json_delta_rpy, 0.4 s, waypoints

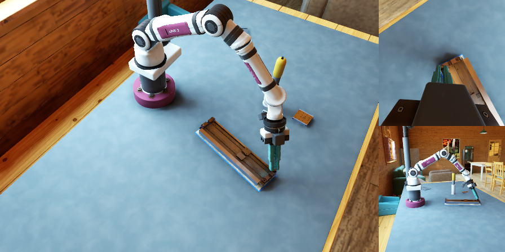R 559 -82 44, 35 -35 -87, -72 -69 -1, 6. Camera 606 -670 946, -33 51 -80, 84 55 0

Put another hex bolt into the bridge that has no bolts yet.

{"arm": {"position": {"x": 0.0, "y": 0.1, "z": -0.9}, "grip": 0.25}}
